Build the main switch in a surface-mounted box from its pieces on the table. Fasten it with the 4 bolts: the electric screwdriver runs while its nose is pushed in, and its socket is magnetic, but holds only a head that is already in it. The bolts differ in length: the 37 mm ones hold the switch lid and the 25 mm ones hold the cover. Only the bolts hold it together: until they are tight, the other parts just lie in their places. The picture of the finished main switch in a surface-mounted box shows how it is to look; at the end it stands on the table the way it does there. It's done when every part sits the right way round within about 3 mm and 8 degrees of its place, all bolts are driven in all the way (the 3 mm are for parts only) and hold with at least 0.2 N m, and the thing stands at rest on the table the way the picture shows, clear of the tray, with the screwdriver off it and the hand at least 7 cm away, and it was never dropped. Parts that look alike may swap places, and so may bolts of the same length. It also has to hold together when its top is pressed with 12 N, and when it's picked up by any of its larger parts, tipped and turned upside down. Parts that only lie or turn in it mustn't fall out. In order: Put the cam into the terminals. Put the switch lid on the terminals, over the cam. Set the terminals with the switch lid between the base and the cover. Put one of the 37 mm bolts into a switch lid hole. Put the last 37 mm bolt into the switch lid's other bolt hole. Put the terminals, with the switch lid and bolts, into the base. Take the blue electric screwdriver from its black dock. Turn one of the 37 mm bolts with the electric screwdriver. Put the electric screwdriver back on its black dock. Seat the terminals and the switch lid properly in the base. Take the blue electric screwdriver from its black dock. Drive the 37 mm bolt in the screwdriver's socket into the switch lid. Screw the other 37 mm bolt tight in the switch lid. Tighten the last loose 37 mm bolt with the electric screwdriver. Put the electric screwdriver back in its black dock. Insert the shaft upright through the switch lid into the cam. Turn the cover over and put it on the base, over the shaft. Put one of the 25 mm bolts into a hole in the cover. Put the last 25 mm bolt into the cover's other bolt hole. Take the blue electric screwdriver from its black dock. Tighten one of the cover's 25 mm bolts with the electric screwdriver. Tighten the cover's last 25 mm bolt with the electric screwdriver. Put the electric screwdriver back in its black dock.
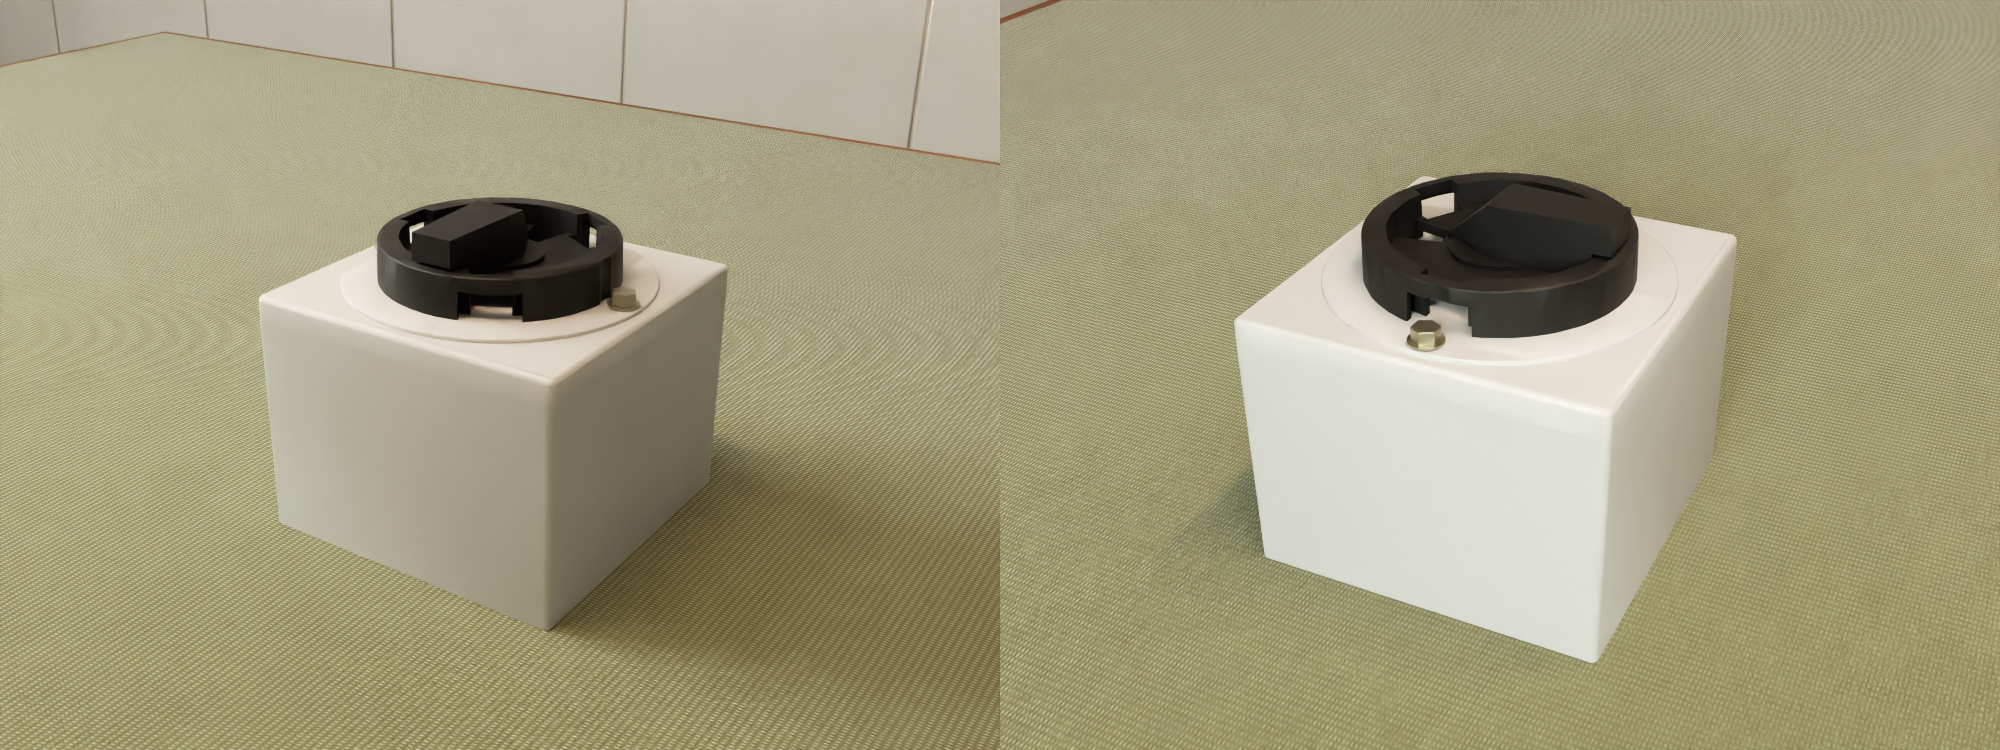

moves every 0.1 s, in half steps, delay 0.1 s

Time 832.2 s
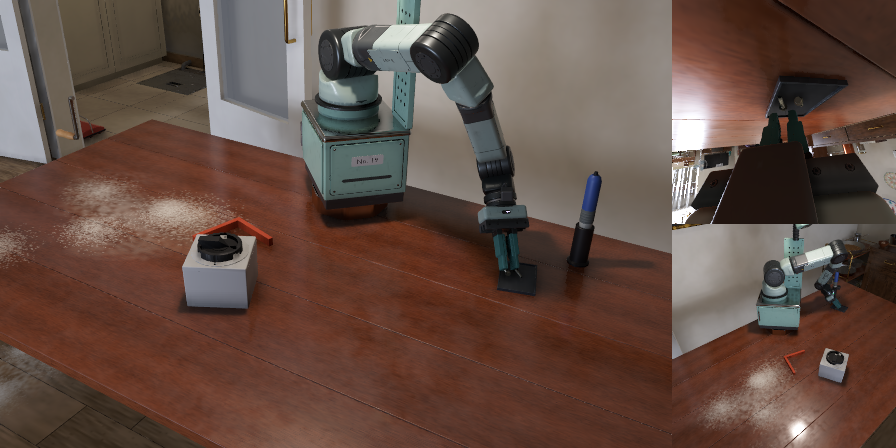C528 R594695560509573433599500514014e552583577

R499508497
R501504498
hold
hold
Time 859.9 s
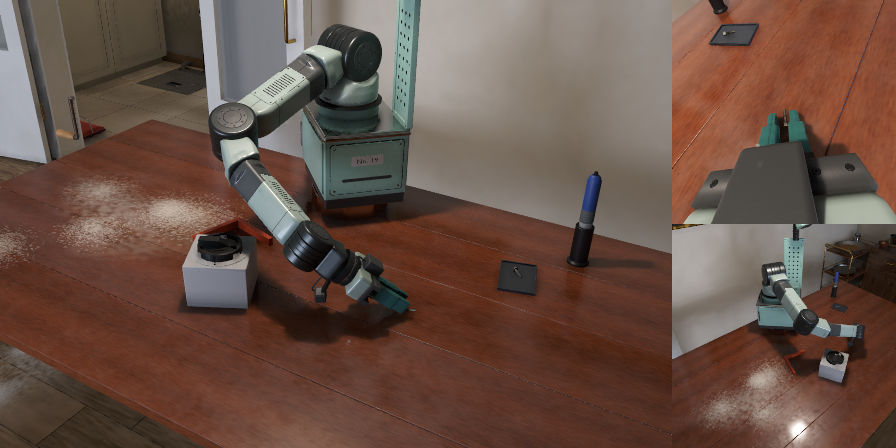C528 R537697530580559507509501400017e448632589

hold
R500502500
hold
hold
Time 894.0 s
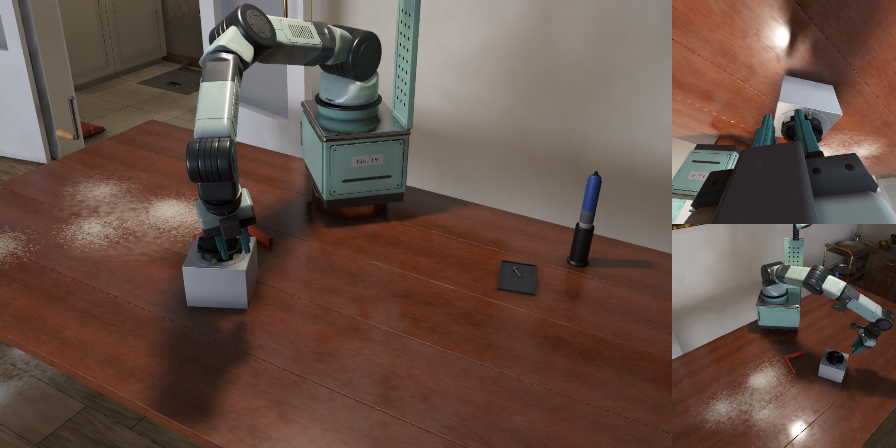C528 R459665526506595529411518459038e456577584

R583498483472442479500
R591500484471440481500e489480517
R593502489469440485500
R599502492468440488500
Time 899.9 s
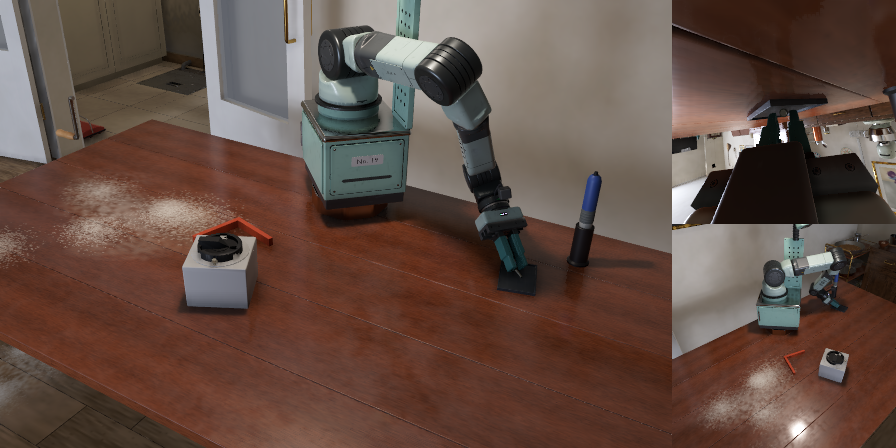C528 R599696564527559424594500533017e555593576

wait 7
R502502501
R503504499
R503504499
R501504498
R503504499e492514493
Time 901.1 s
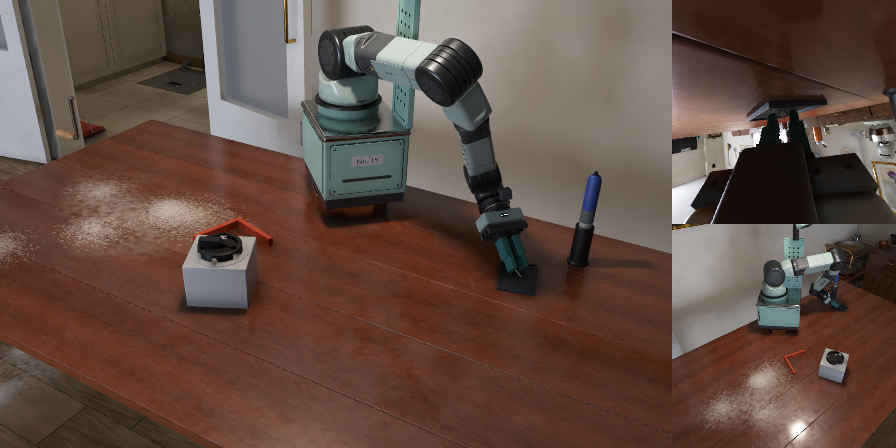C528 R600697564527559424594500533017e555593577

R503504499
R500500500e503498503
R497500501
hold
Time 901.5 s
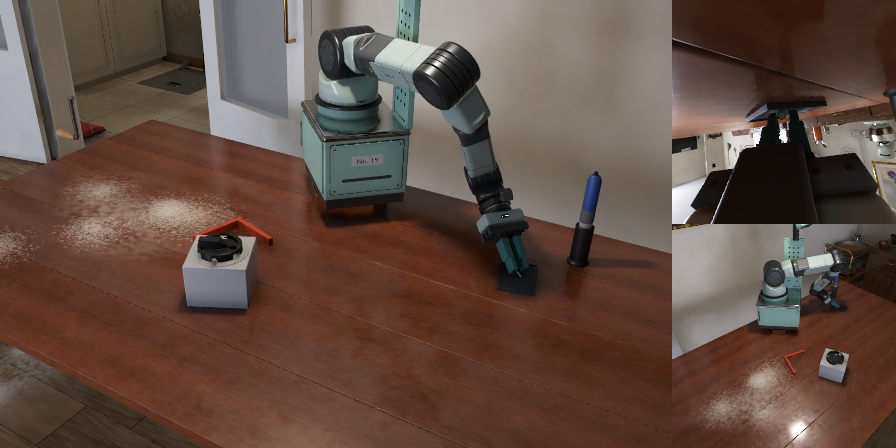C528 R600697564527559424594500533017e554594576

hold
hold
hold
R500500500500500500483
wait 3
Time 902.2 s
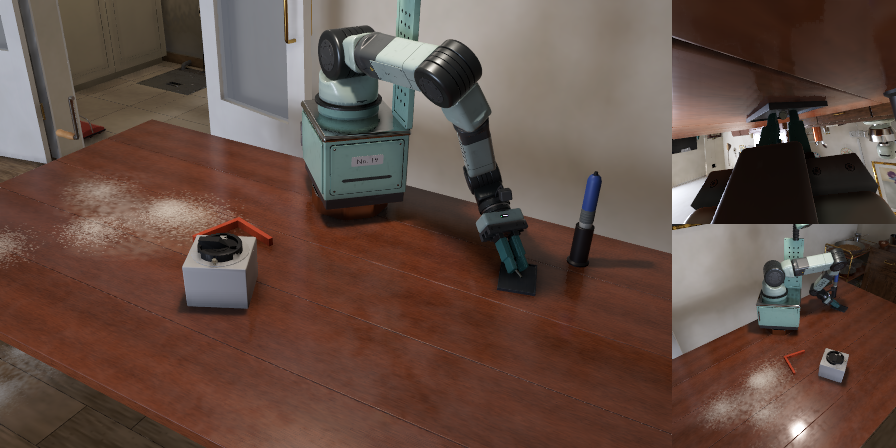C528 R600697564527559424594500533012e554594576

hold
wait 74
R498490499500502500500
R495468496501504496500
R489448490506510489500
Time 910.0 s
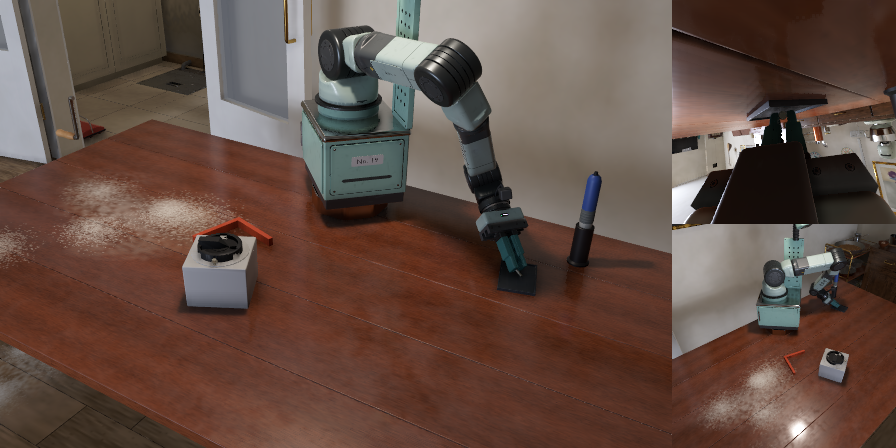C528 R599694564526559424595499532011e554591576

R480440478513522477500
R469444469518532468500
R459454461523538461500
R446460455525544456500
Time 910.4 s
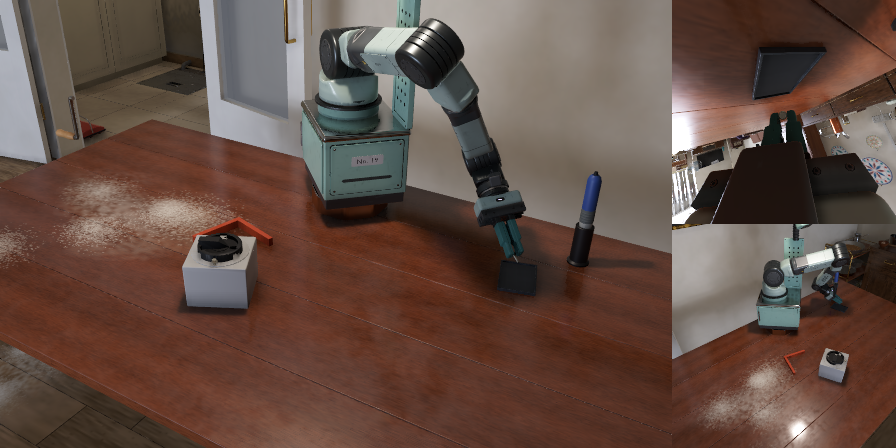C528 R593683558524563426597476511011e540582572

R438466449524546453500
R430470447522546457500e379486477
R420472445521546459500
R412474444521546459500
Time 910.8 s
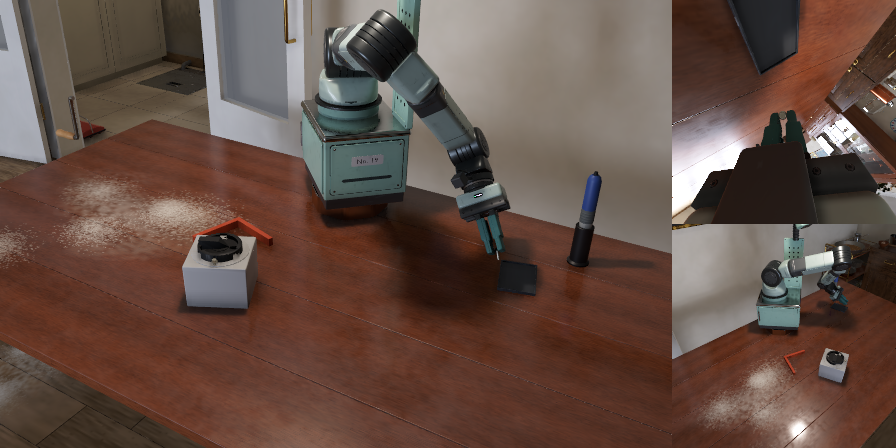C528 R581677549520567429584451478011e522579568

R407476447519544460500
R402480449518544464500
R398482458516540468500
R394484463515540469500
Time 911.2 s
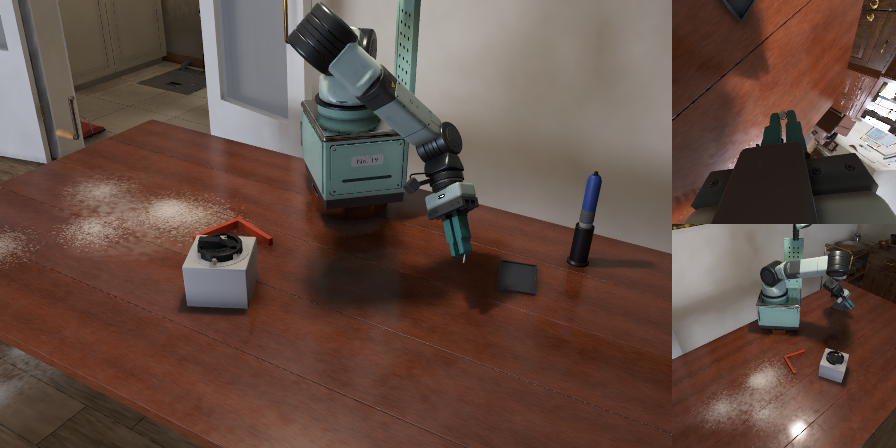C528 R559672537517572432552435444011e489575570

R392484469515538471500e379494539
R394486474514536473500
R389490478512536473500
R391492484512536474500
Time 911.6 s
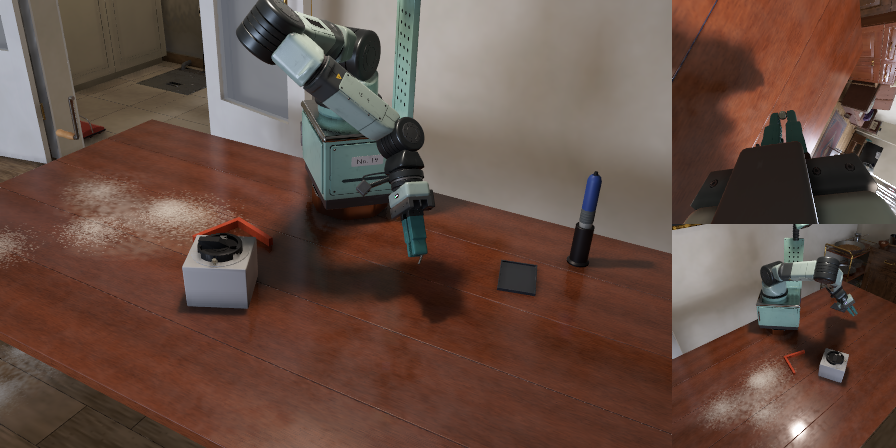C528 R536669532514575436521434428011e465574579

R389492489512536474500
R391490494512536474500
R388492504511538476500
R386494509511538476500
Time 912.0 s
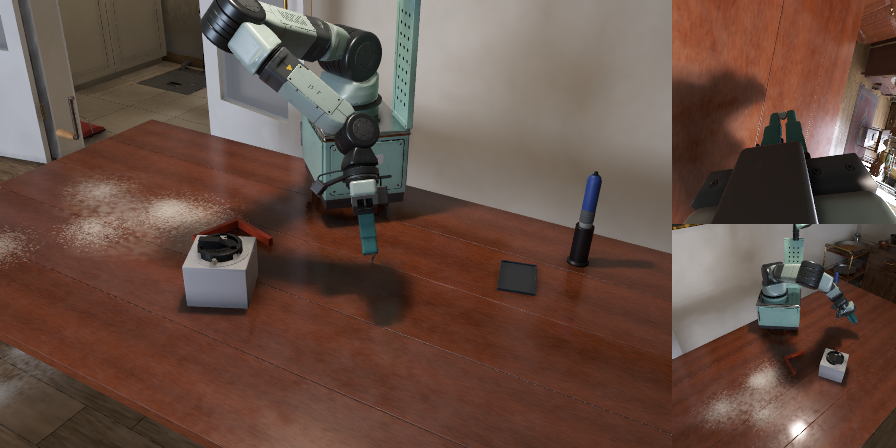C528 R512667531511578438488439421011e447572594

R388494514511538476500
R389494519512540474500
R393494525510542474500
R393494531510544474500
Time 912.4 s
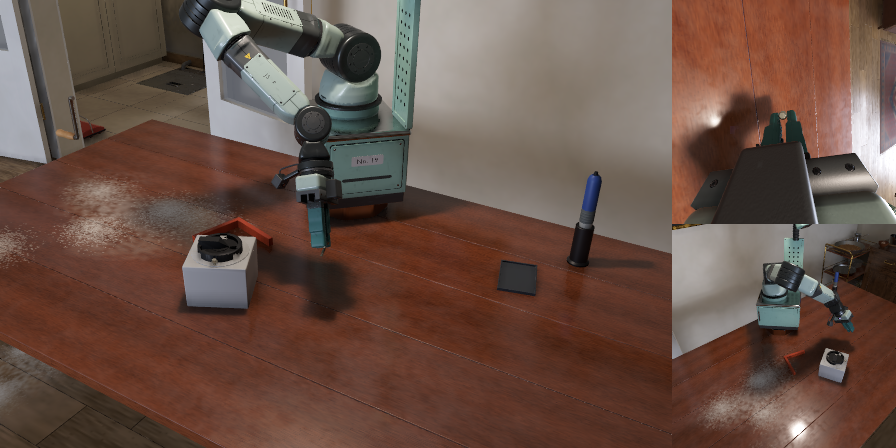C528 R489666535508581442455451425011e434570612

R399494538512546474500
R399496544512550473500
R399498548511554470500
R402500552511556470500
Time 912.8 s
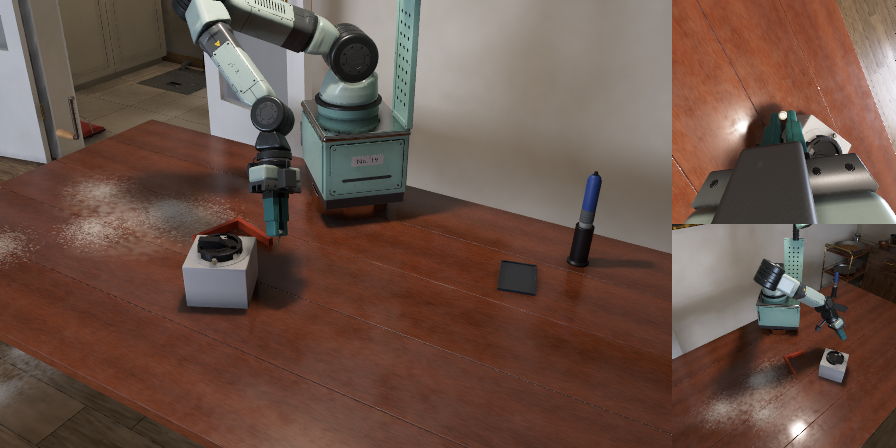C528 R468665544505584446423469445011e427568630

R412502553510558472500e488486574
R422504555510560472500
R431508554510560472500
R443512545507554475500
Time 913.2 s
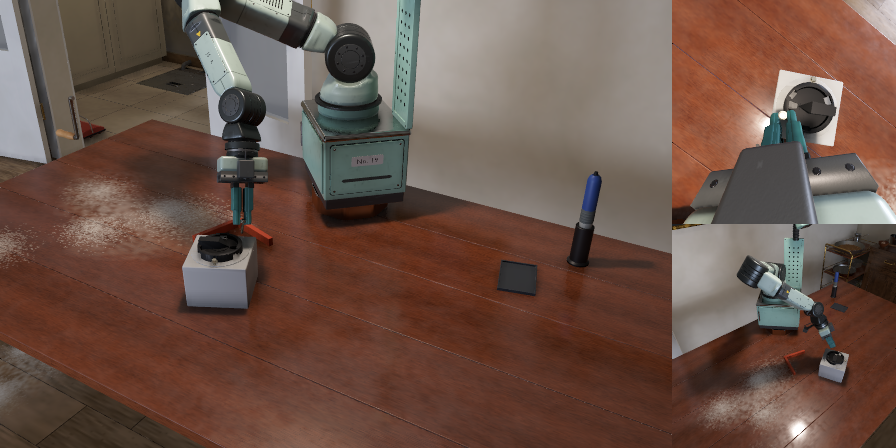C528 R451666555501587450402490481011e425566645

R457518537505542481500
R468518529505530487500
R484510513
R497504503
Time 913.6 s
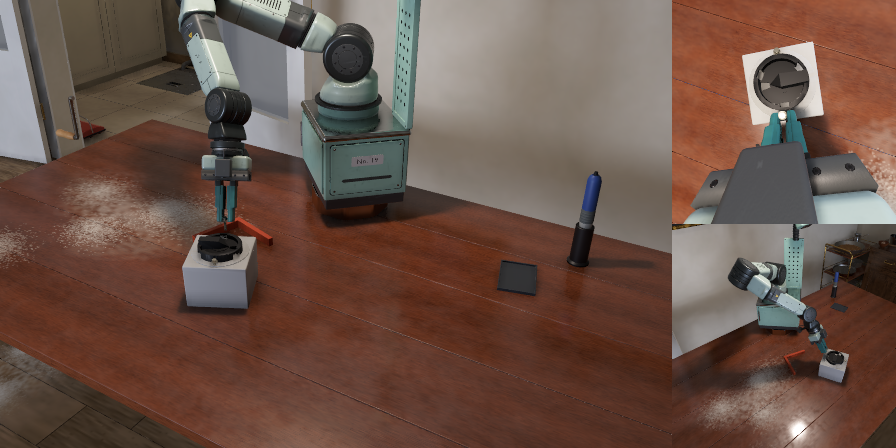C528 R444669561499588453400501504011e423569651

hold
hold
R500500500
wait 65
R500502500
R500506500499500497500
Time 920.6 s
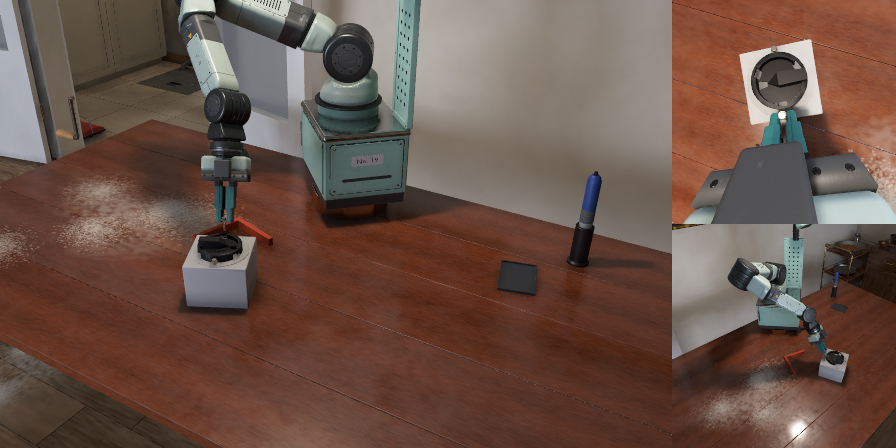C528 R444669561499588453400500504011e423569651

R501508498
R501510498499500497500
R500510500499500497500
R500510500
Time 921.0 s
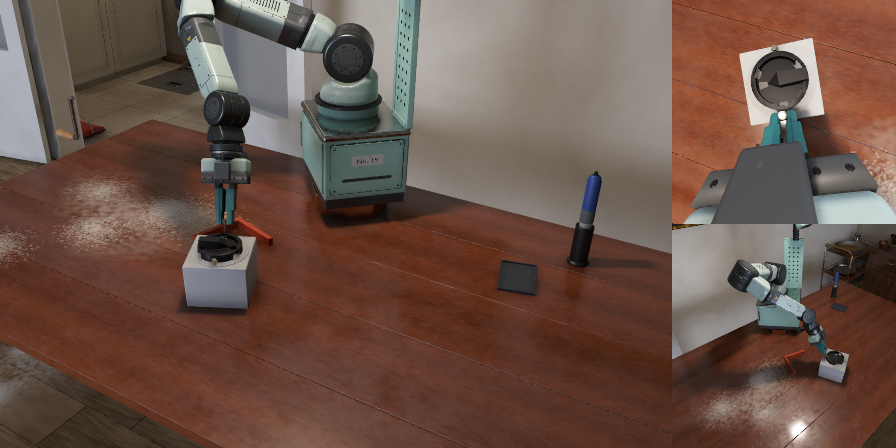C528 R445671561500588453400502503011e422571652

R500510500501500498500
R502510501
R502512501
R500512500
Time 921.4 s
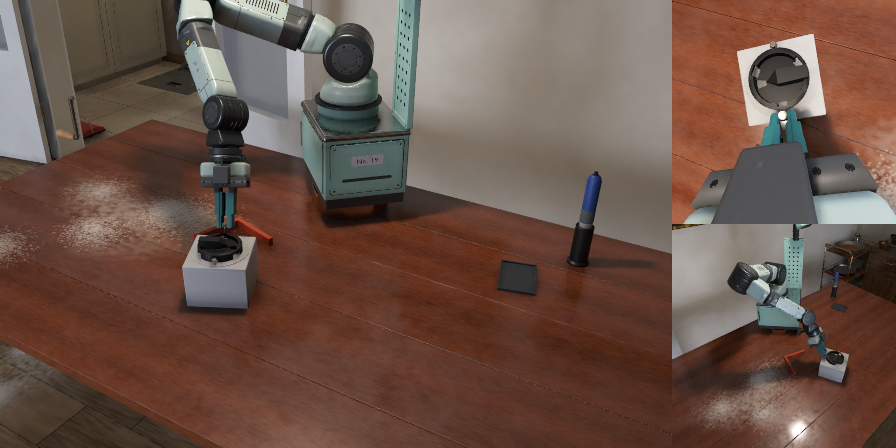C528 R445673561501588453400503503011e421574651

R500512500
R500500500
hold
hold
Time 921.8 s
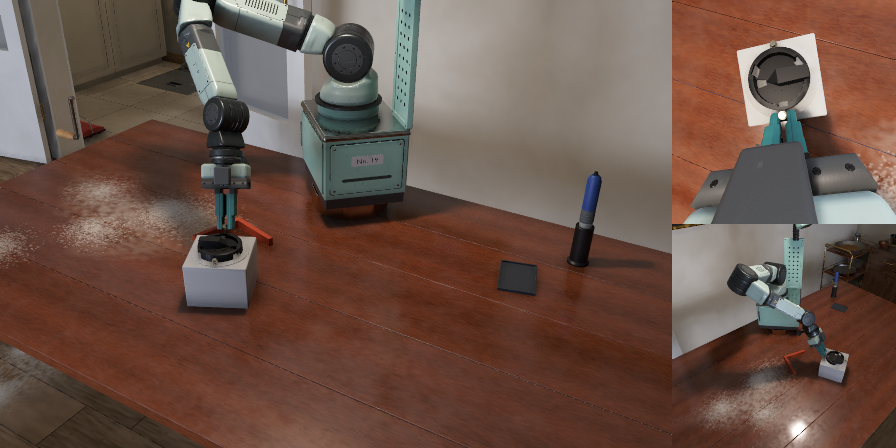C528 R445673561501588452400503503011e421573651

hold
hold
hold
hold
R500502500
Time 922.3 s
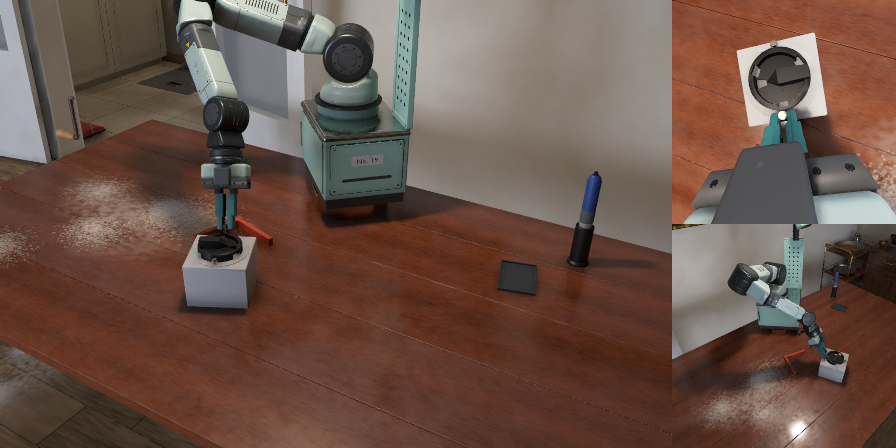C528 R445673561501588453400503503011e421573651

R500504500
R500506500
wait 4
R498506499
R497506501
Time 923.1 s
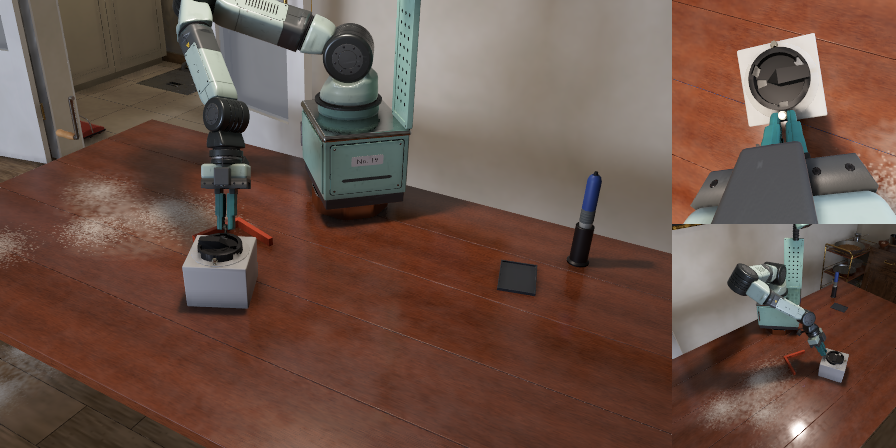C528 R445673561501588452400503503011e421574651

R501506503
hold
hold
R504506499
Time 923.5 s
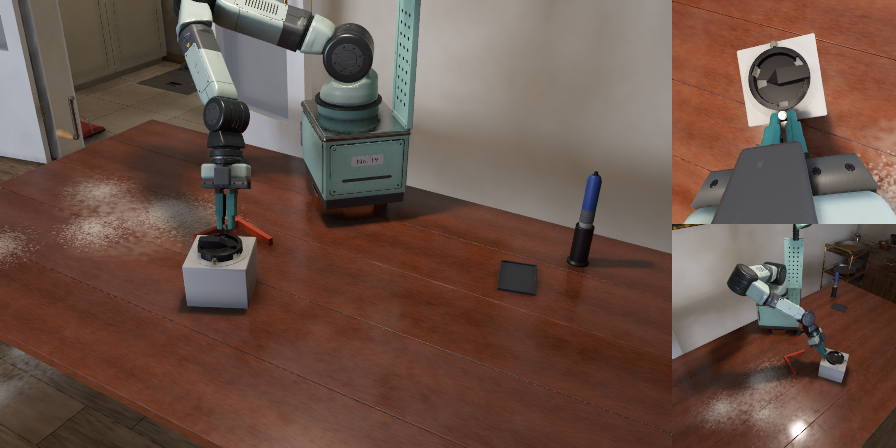C528 R445673561501588452400503503011e421574652

hold
R503506499
R501506498
R499506497
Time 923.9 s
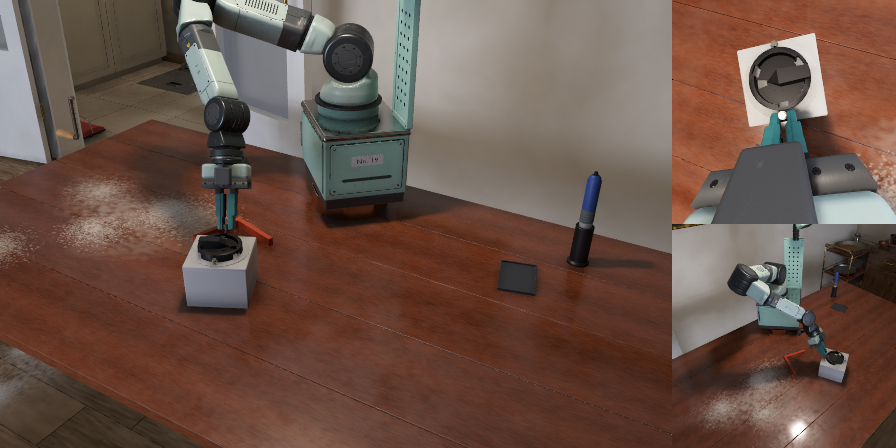C528 R445673561501588452400503503011e421574651

hold
R496506499
R496506501
R495506502
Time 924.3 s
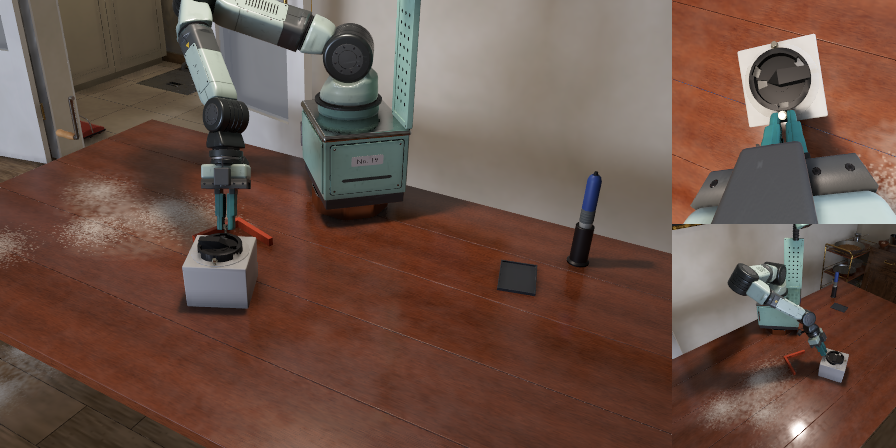C528 R445673561502588452400504503011e421574651

R494506504
R498506506
R500506506
hold
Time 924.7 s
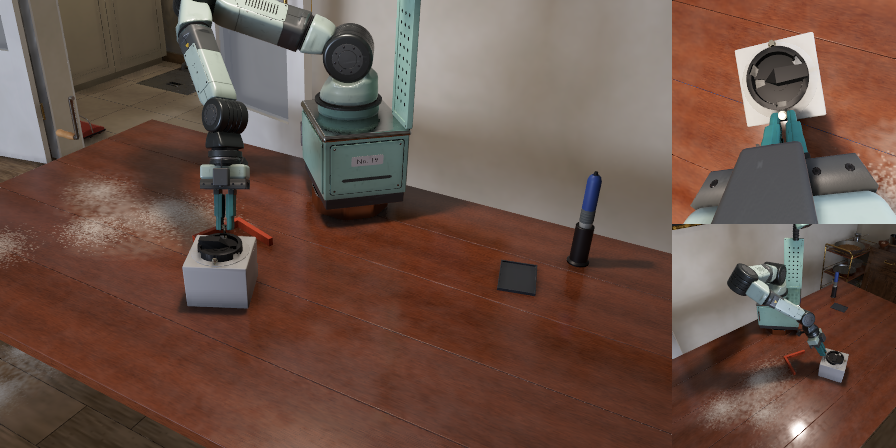C528 R444674561501588452400503503011e421574652

R500502500
R501504498
R500506500
R500506500
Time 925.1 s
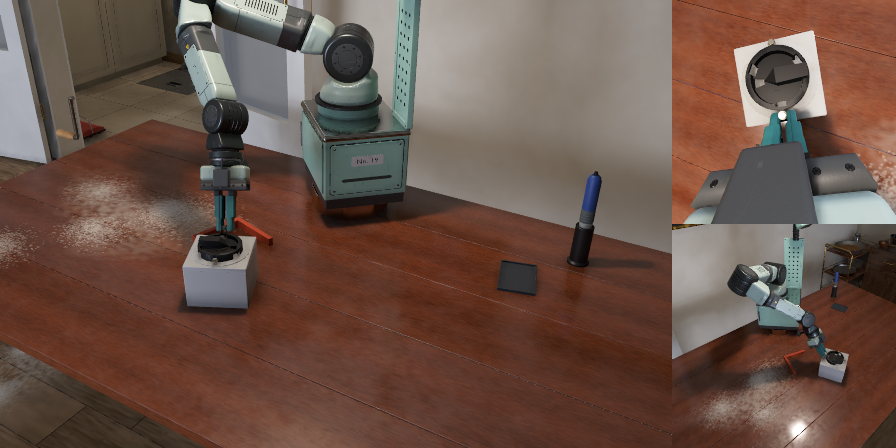C528 R444674561501588453400503503011e421575651

R500504500
R500504500
R500506500
R500506500
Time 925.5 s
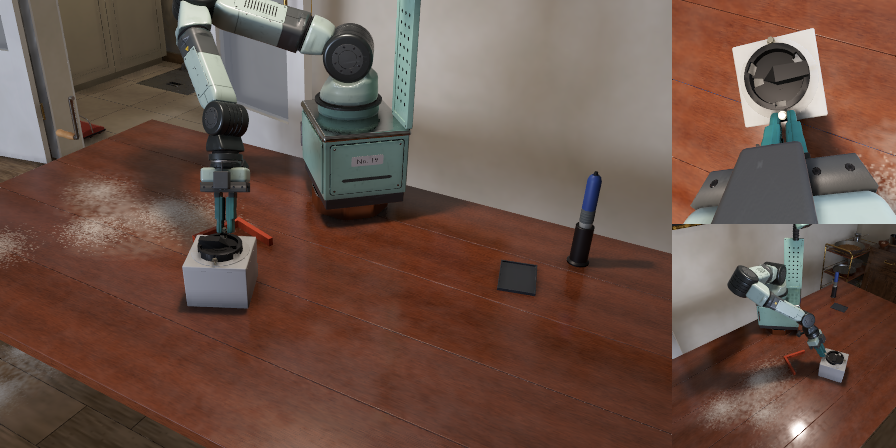C528 R444676561501588453400503503011e420576651

R500506500
R500506500
R500506500
R500506500
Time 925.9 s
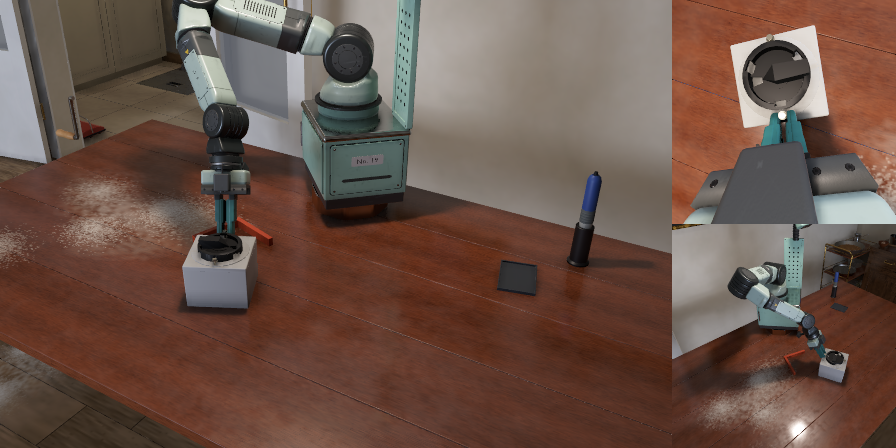C528 R444677561501588453400503503011e420577651

R500506500
R500508500
hold
hold
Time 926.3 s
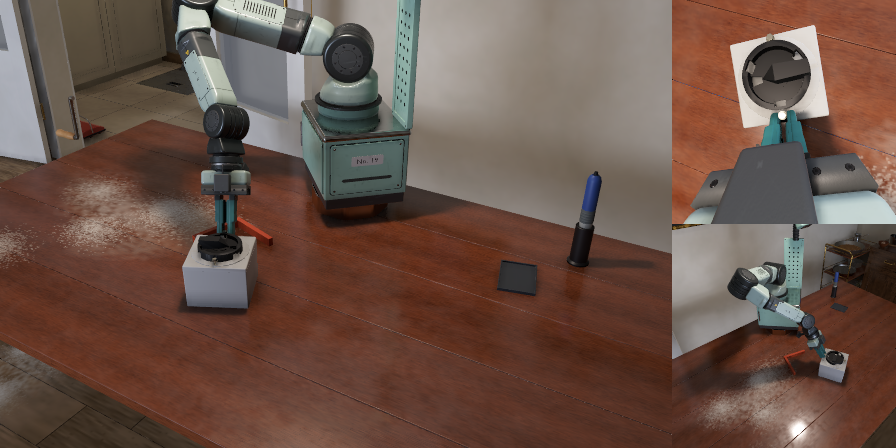C528 R444677561501588452400503503011e420578651

R500506500500500500500
hold
hold
R500500500500500500500
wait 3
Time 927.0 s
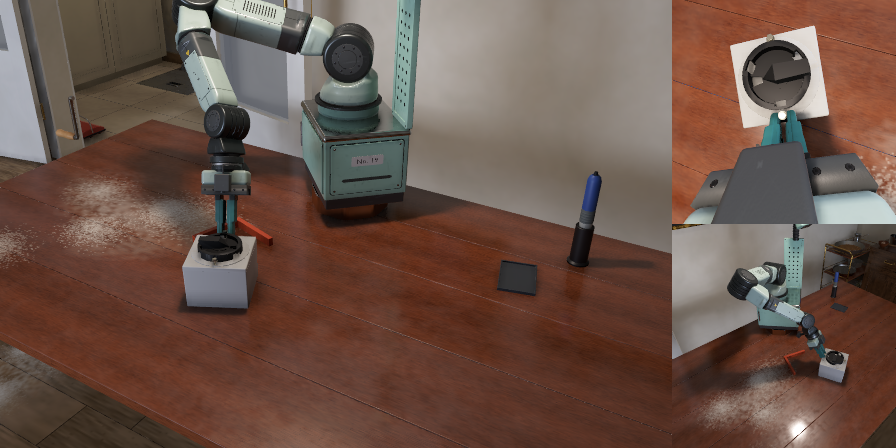C528 R444677561500588452400502503011e420578652

hold
hold
R500500500500500500514
R500500500500500500504
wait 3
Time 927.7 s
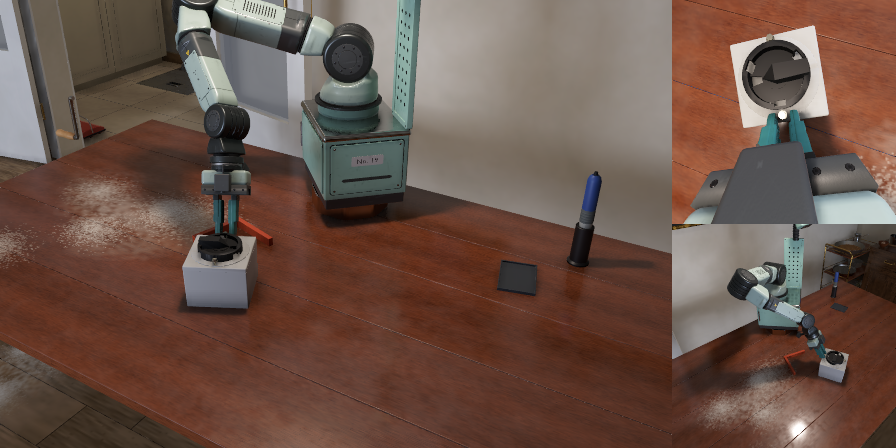C528 R444677561500588452400502503015e420578652

hold
hold
hold
hold
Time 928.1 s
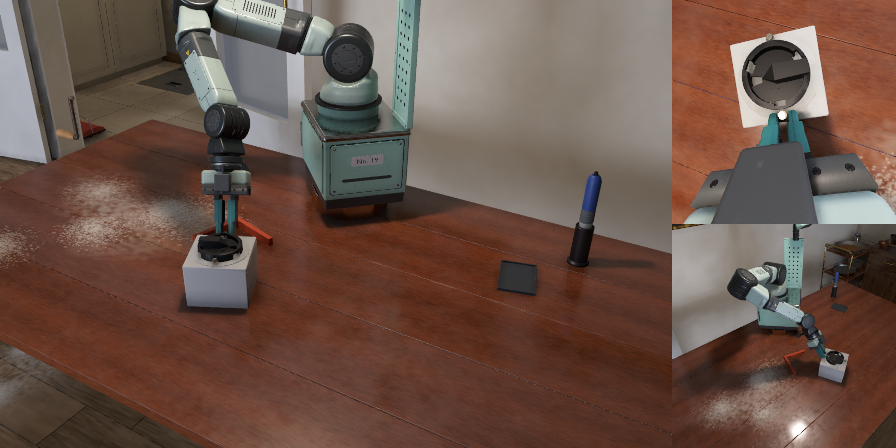C528 R444677561500588452400502503015e420578652

hold
hold
hold
hold
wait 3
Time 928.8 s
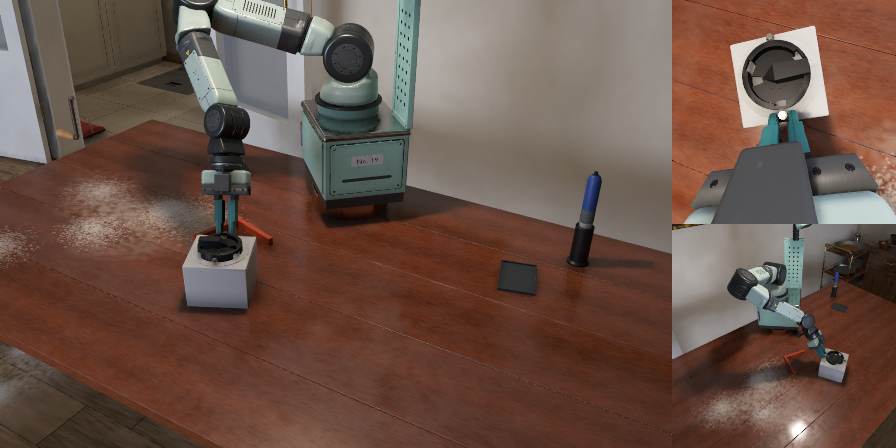C528 R444677561500588452400502503015e420578652

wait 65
R500496500
R500476506
R503454510
R511442504
